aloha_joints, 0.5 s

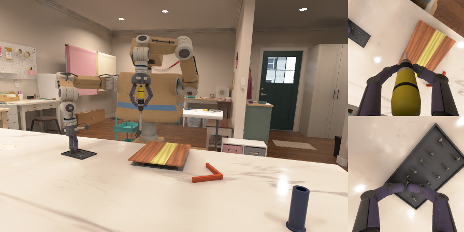R joints 97 31 -110 86 -69 10 118, 428 -250 1, -5 10 -99, 89 46 0, 5, tips 0 -11 130, 0 10 130. L joints 137 3 -104 85 -84 44 110, 375 92 270, 0 0 -100, -52 86 0, 25, tips 0 21 145, 0 -21 146. Torso joints 403. Base. Camera 1327 492 378, -96 -23 -16, -24 97 4
[2.390, 0.054, -1.821, 1.482, -1.459, 0.772, 1.914, 0.20, 0.000, 0.021, 0.145, 0.000, -0.021, 0.146, 1.695, 0.544, -1.920, 1.507, -1.210, 0.173, 2.064, 0.04, 0.000, -0.011, 0.130, 0.000, 0.010, 0.130, 0.403, 0.000, 0.000, 0.000]

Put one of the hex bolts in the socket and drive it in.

[2.395, 0.052, -1.824, 1.475, -1.461, 0.778, 1.908, 0.08, 0.000, -0.002, 0.135, 0.000, 0.012, 0.130, 1.699, 0.541, -1.938, 1.507, -1.193, 0.176, 2.068, 0.00, 0.000, -0.007, 0.128, 0.000, 0.004, 0.127, 0.402, 0.000, 0.000, 0.000]
